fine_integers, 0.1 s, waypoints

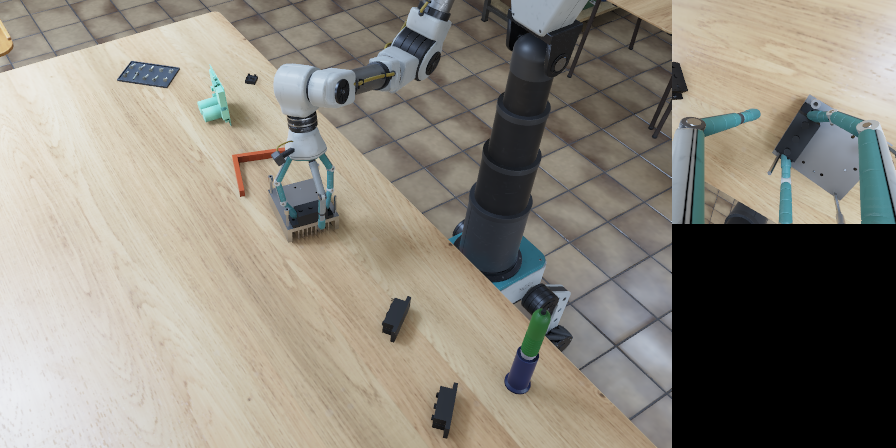R 550 -34 69, 4 26 -97, -17 -95 -26, 72, tips 0 -45 199, 35 23 199, -34 23 199. Base. Camera 1092 882 1141, -38 -58 -72, -84 54 1
55027,-3430,6947,-28657,2570,-292,7234,0,-4475,19932,3474,2335,19914,-3384,2335,19921,0,0,0

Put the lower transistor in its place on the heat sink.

55010,-3460,6924,-28736,2678,-290,7546,0,-4506,19933,3846,2300,19913,-3799,2336,19921,5,-2,0
